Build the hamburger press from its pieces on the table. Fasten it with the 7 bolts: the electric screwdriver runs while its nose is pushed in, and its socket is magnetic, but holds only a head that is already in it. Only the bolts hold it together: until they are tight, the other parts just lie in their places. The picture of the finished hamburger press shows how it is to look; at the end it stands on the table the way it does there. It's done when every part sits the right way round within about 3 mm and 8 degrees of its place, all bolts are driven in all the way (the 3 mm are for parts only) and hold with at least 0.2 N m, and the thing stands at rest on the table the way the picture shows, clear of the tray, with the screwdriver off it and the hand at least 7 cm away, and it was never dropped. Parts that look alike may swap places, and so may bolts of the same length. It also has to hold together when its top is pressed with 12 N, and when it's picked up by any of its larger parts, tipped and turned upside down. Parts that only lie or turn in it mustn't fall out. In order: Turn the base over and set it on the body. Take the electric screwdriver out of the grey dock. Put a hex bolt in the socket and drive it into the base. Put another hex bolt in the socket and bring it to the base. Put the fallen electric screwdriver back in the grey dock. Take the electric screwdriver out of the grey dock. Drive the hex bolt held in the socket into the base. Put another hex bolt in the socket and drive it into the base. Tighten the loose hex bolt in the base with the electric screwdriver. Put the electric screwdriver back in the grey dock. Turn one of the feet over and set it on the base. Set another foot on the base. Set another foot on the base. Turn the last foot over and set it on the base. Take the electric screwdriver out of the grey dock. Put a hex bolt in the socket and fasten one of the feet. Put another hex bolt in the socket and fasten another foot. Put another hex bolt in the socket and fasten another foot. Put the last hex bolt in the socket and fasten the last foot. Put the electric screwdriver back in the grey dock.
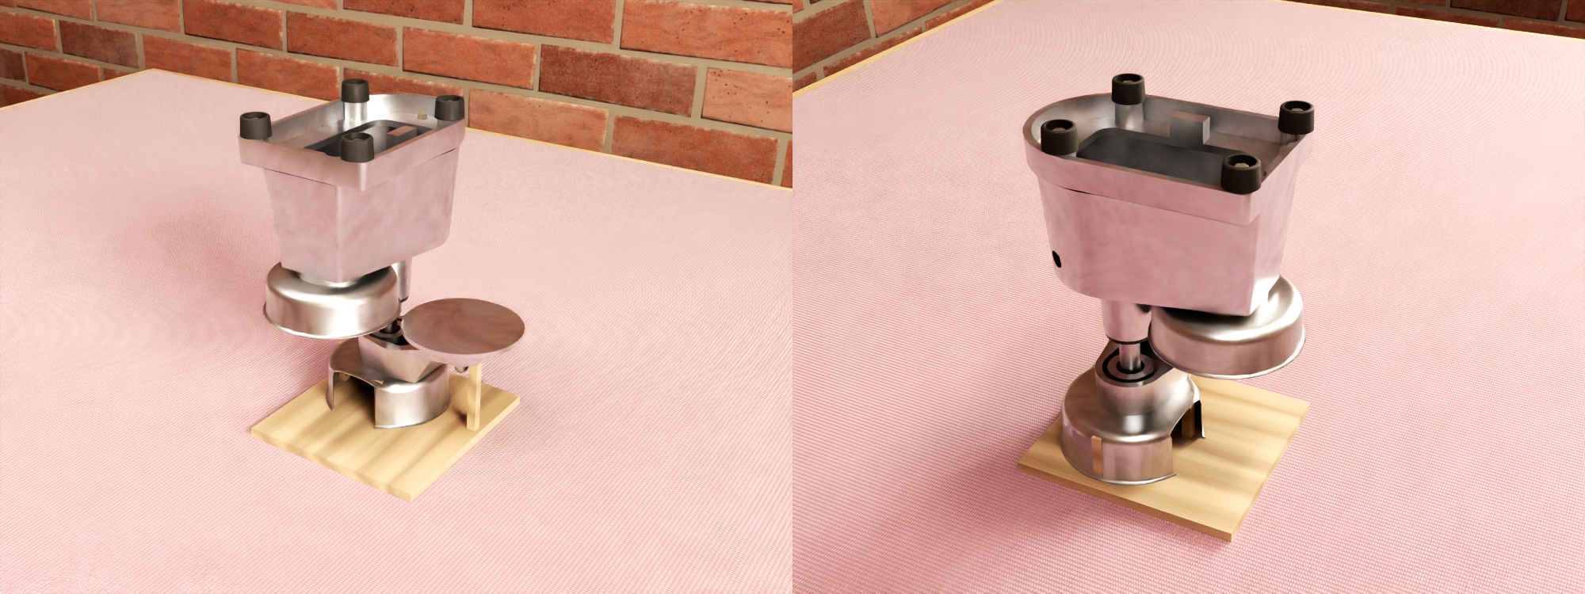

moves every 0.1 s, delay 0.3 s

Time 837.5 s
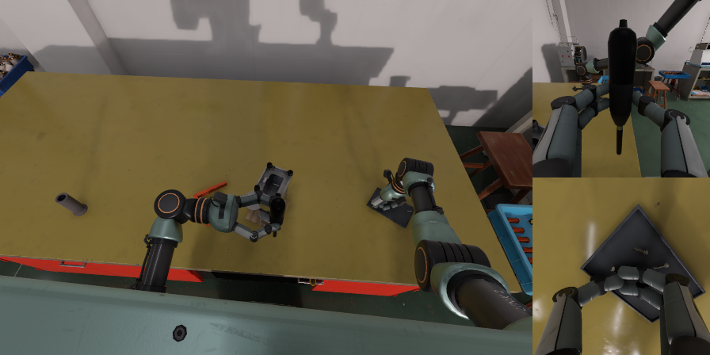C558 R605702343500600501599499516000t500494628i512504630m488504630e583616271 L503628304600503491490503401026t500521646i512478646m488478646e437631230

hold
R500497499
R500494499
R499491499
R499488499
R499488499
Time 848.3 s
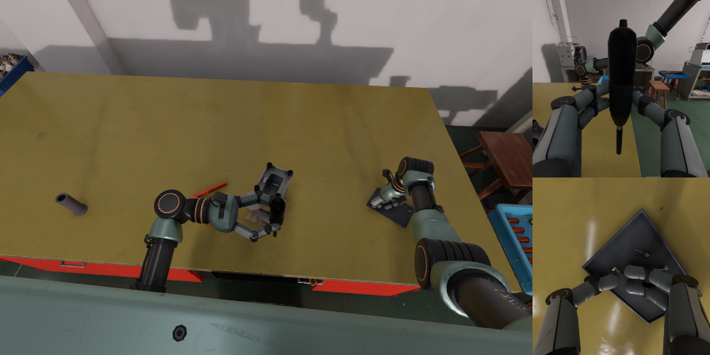C558 R605701344500600501598500521008t500487629i512512631m488512631e583616272 L503628304600503491490503401026t500521646i512478646m488478646e437631230

R500499499t500499500i500499500m500499500
Rt500501499i500498499m500498499
Rt500503498i500496498m500497498
Rt500505497i500495497m500496497
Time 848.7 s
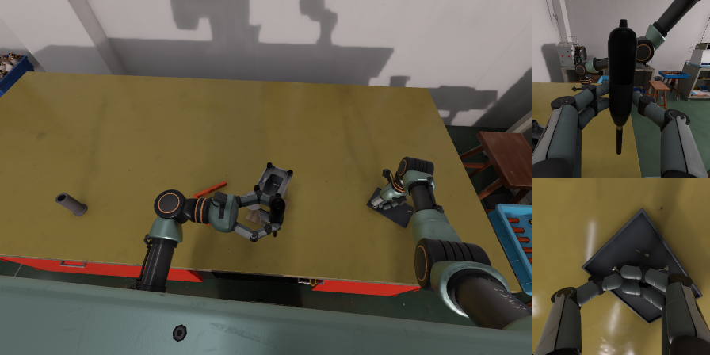C558 R605702344500600501598500521000t500493629i512506631m488506631e583616272 L503628304600503491490503401026t500521646i512478646m488478646e437631230

Ri500496498
Rm500497499
Rt500503499
hold
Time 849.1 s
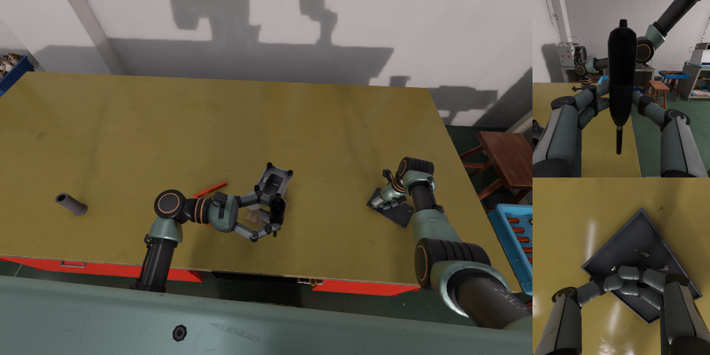C558 R605702344500600501598500521000t500495628i512503629m488504629e583616272 L503628304600503491490503401026t500521646i512478646m488478646e437631230

hold
Ri500497499
hold
R499497499
R499495499i500498499
R500492499
R500488498
R500487499
R500490499t500502499
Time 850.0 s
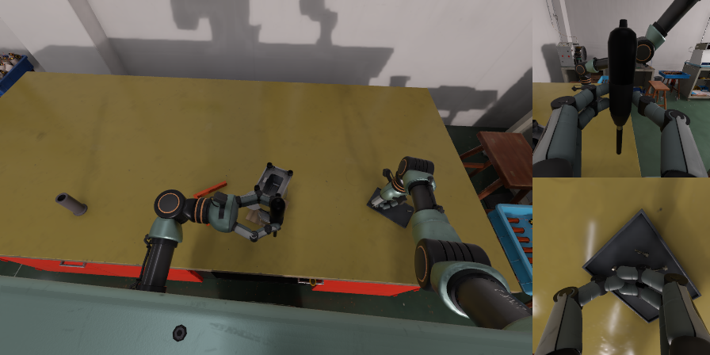C558 R605701344500600501598500521000t500495628i512503630m488503630e583616271 L503628304600503491490503401026t500521646i512478646m488478646e437631230

R500493499
R499496499
hold
hold
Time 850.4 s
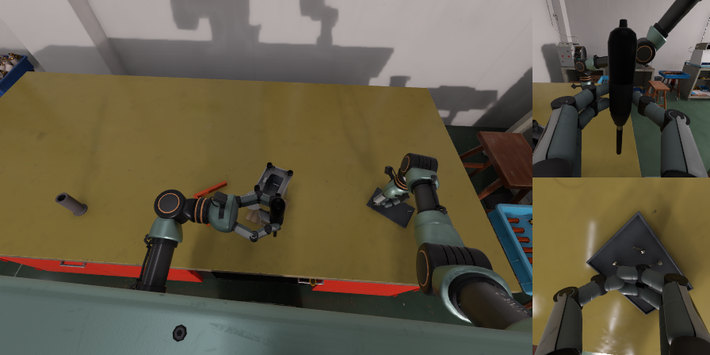C558 R605697344500600501598500521000t500495628i512503630m488503630e583617270 L503628304600503491490503401026t500521646i512478646m488478646e437631231

hold
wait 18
R500497497500502500500t500500499i500500499m500500499
R499496496500504500500t500497500i500504500m500503500
R499494495501506500500t500493501i500508501m500507501
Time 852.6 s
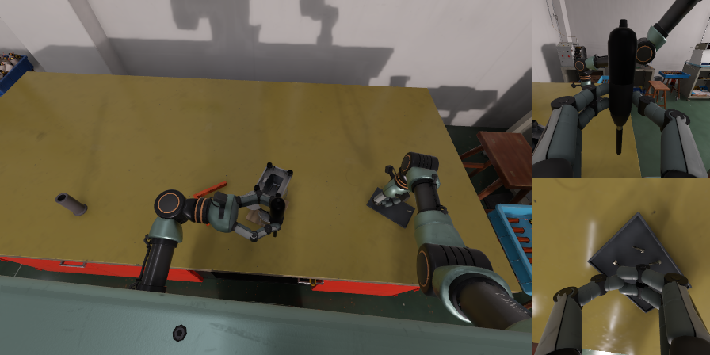C558 R605696344500600501598500521000t500495628i512503630m488503630e583617270 L503628304600503491490503401026t500521646i512478646m488478646e437631230

R499493494500508500500t500495501i500506501m500506501
R499493495500508499500t500495501i500506501m500506501
R499495496500506500500
R499496497500504500500
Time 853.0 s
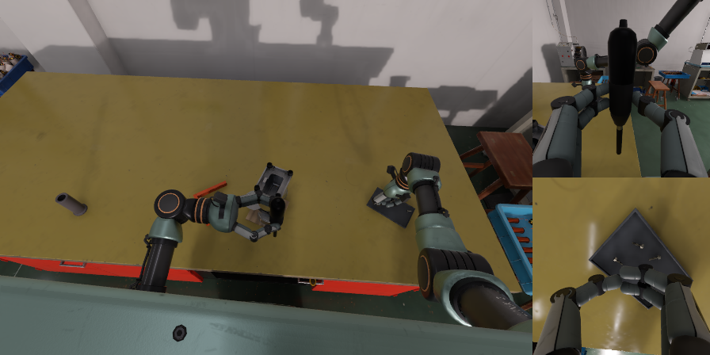C558 R605694342500600501599500511003t500489629i512510630m488509631e584618267 L503628304600503491490503401026t500521646i512478646m488478646e437631231

hold
Rt500499500
hold
hold
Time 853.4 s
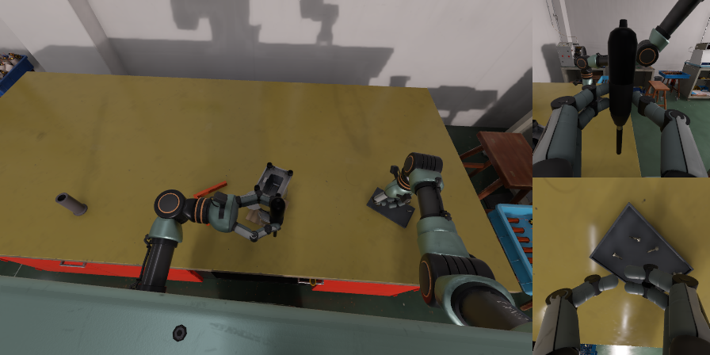C558 R605693341501600501600499506007t500487629i512512631m488512631e584619266 L503628304600503491490503401026t500521646i512478646m488478646e437631231

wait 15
R499500500500498500500
R499503501500496500500
R499507503500493500500
R499511504500490500500
R500513504501490500500
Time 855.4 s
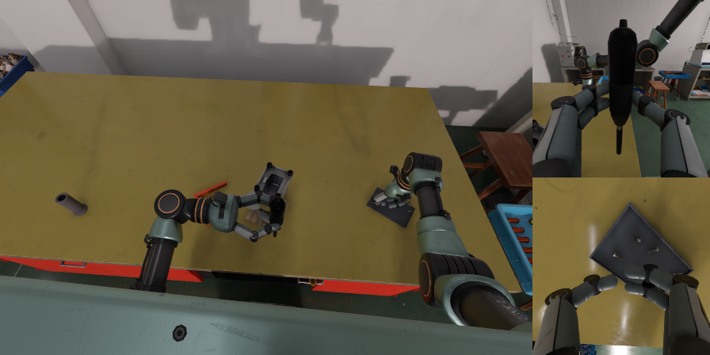C558 R604694342500600501600499509008t500487629i512512631m488512631e584619267 L503628304600503491490503401026t500521646i512478646m488478646e437631231

R500513502501492500500
R500510500500495500500
R500506499
R500502500
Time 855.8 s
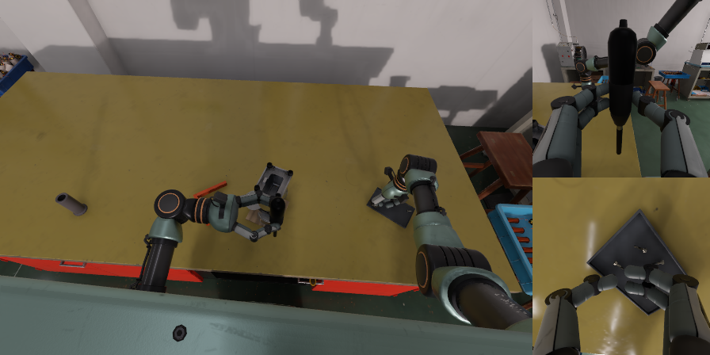C558 R605699343500600501598500522008t500487629i512512631m488512631e583617270 L503628304600503491490503400026t500521646i512478646m488478646e437631230

R499501499
hold
hold
hold
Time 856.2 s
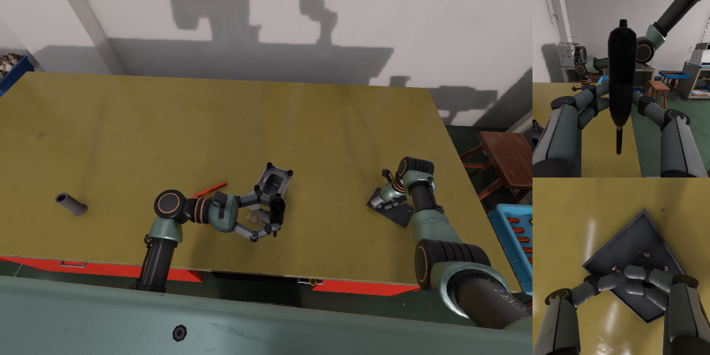C558 R605701344500600501597500524008t500487629i512512631m488512631e583616272 L503628304600503491490503400026t500521646i512478646m488478646e437631230

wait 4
Rt500503500i500497500m500497500
Rt500505500i500495500m500495500
Ri500495500m500495500
Rt500504501i500495500m500494500
Rt500504501i500496500
Rt500500499i500499499m500499499
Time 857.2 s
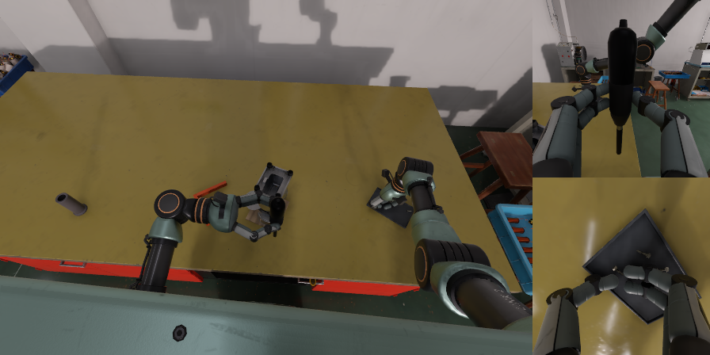C558 R605702344500600501597500524002t500490629i512509631m488509631e583616272 L503628304600503491490503401026t500521646i512478646m488478646e437631230

Rt500502498i500497499m500498499
Rt500503496i500496497m500497497
Rt500504497i500496498m500496498
Rt500504498i500497498
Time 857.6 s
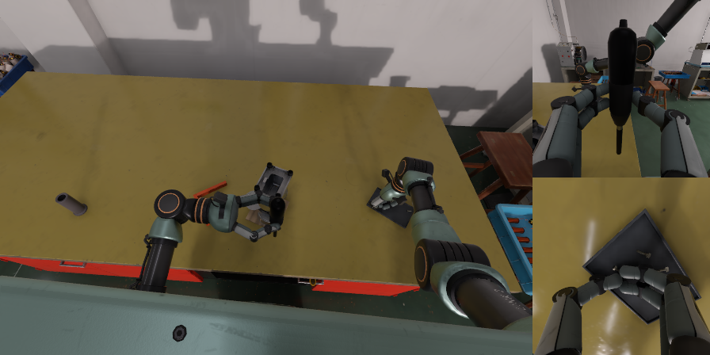C558 R605701344500600501597500524000t500492630i512506631m488505631e583616272 L503628304600503491490503401026t500521646i512478646m488478646e437631230

hold
hold
Rm500497499
Ri500497499
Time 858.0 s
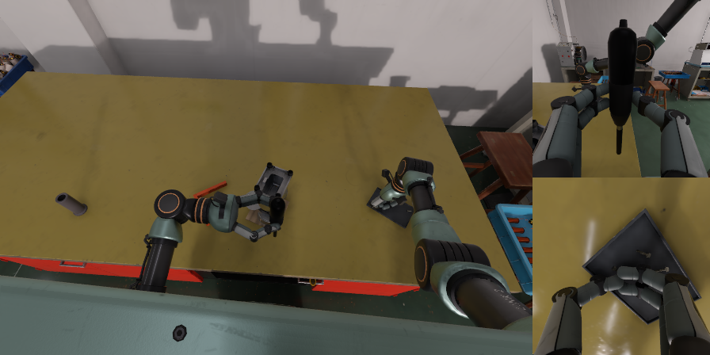C558 R605702344500600501597500524000t500495628i512504629m488503629e583616272 L503628304600503491490503401026t500521646i512478646m488478646e437631230

hold
R500497499i500498499
R499494499t500502499i500498499m500498499
R500490498
R500486499
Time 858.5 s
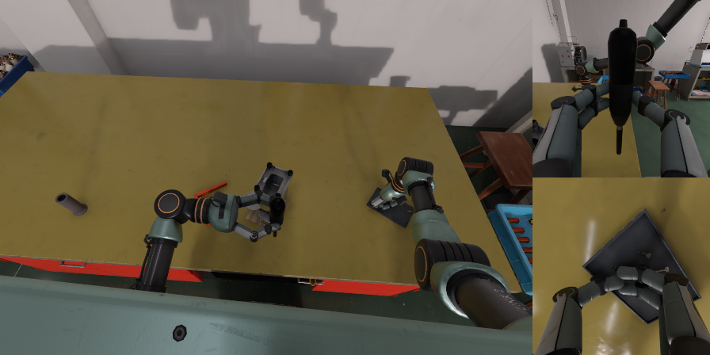C558 R605701344500600501597500524000t500495628i512503629m488503630e583616272 L503628304600503491490503401026t500521646i512478646m488478646e437631230

R500487499
R500490499
R500495499
hold
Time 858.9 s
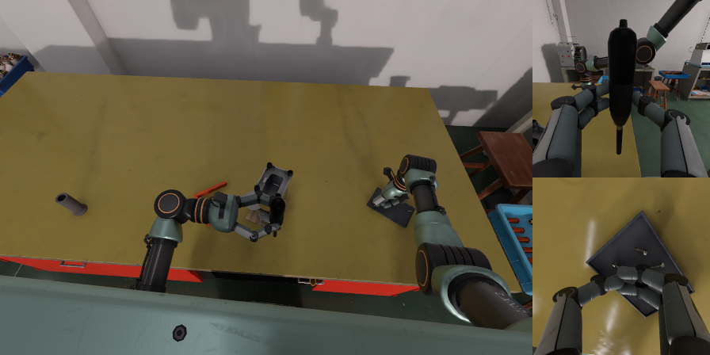C558 R605697344500600501597500524000t500495628i512503629m488503630e583617270 L503628304600503491490503401026t500521646i512478646m488478646e437631230

hold
Rt500502499
hold
hold
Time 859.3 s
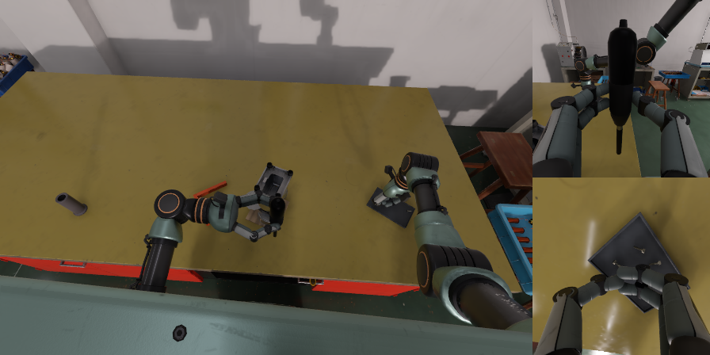C558 R605696344500600501597500524000t500495628i512503629m488503630e583617270 L503628304600503491490503401026t500521646i512478646m488478646e437631230

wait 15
R499498498
R499497498500502500500t500499500i500501500m500501500
R500495497500504500500t500495501i500506501m500506501
R500494496500506500500t500493501i500508501m500508501
R499493494500507500500
R499493495500507500500i500505500m500505500
R499494496500506500500t500498500
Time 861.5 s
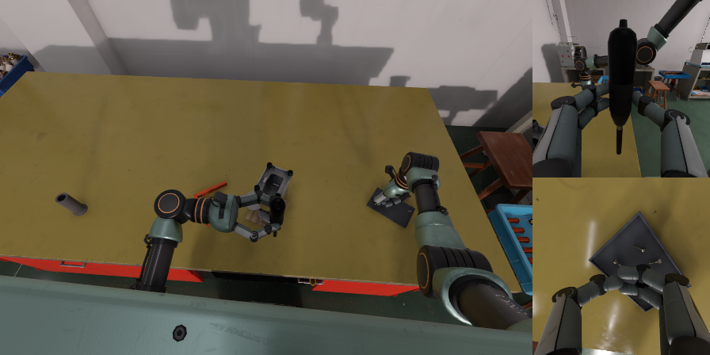C558 R605695343500600501598500520000t500492629i512506630m488505630e584618268 L503628304600503491490503401026t500521646i512478646m488478646e437631230

R499496498500504500500i500501500
hold
hold
hold
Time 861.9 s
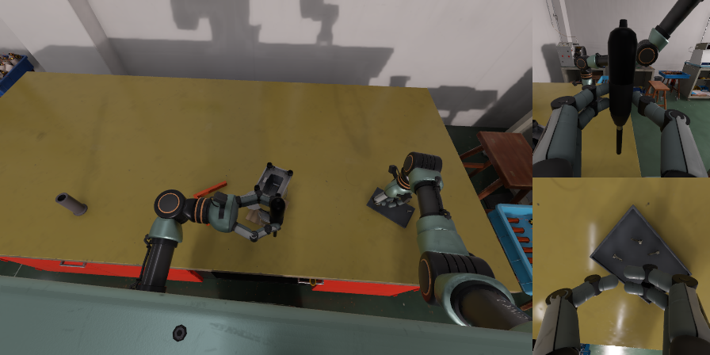C558 R604693342500600501599500511007t500487629i512512630m488511630e584619266 L503628304600503491490503401026t500521646i512478646m488478646e437631231

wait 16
R500500499500498500500
R500503500500496500500
R499506502501493500500
R499510504501490499500
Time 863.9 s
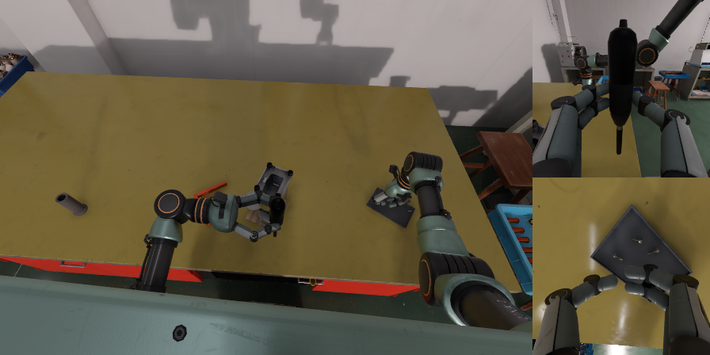C558 R604693342500600501599500511008t500487629i512512630m488512630e584618266 L503628304600503491490503401026t500521646i512478646m488478646e437631230

R499513504500489499500
R499513503500491500500
R500510502500494500500
R500506500
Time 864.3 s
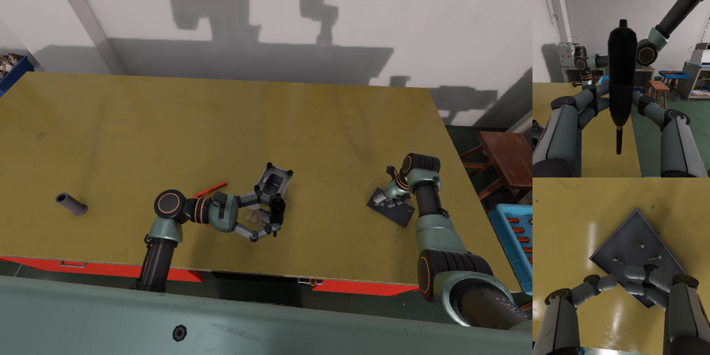C558 R604697343501600501598499521008t500487629i512512630m488512630e583617269 L503628304600503491490503400026t500521646i512478646m488478646e437631231

R500502499
hold
hold
R499499499
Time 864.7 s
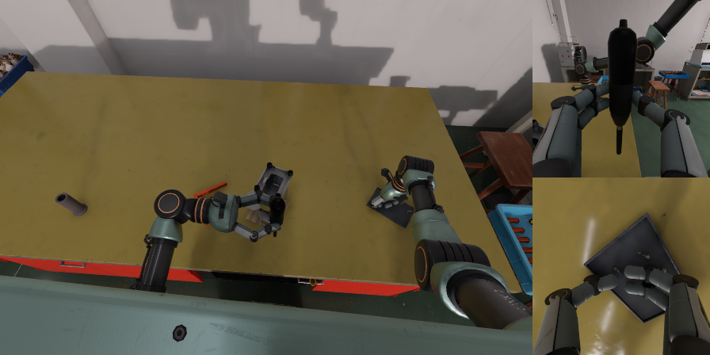C558 R605701344500600501596499529008t500487629i512512630m488512630e583616272 L503628304600503491490503400026t500521646i512478646m488478646e437631230

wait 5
Rt500503500i500498500m500498500
Rt500505500i500495500m500495500
hold
Rt500504500i500495500m500495500
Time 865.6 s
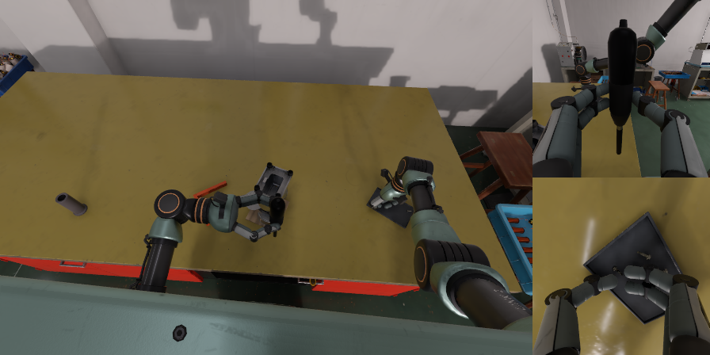C558 R605701344501600501596499528008t500487629i512512630m488512630e582616272 L503628304600503491490503401026t500521646i512478646m488478646e437631230

R500499499t500504500i500496500m500496500
Rt500499500i500499500m500499500
Rt500501499i500498499m500498499
Rt500503498i500497498m500496498
